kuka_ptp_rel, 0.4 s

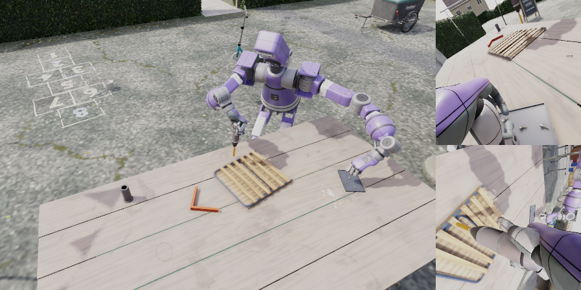R joints 104 18 -36 80 75 -88 -105, 656 -26 222, 74 25 -63, -56 75 -36, 0, tips 70 93 79, 21 38 85, 5 39 74, -12 43 47. L joints 115 75 -92 47 -45 79 97, 475 546 50, -7 -7 -100, -66 75 -1, 5, tips 18 -32 107, 18 -61 108, 7 -44 75, -10 -40 66. Torso joints 301. Base. Camera 1641 343 1063, -69 -33 -64, -42 91 -1

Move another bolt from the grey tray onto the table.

L: PTP_REL {A1 -1.93, A2 -2.11, A3 -0.05, A4 -4.38, A5 1.62, A6 -0.87, A7 -0.69}
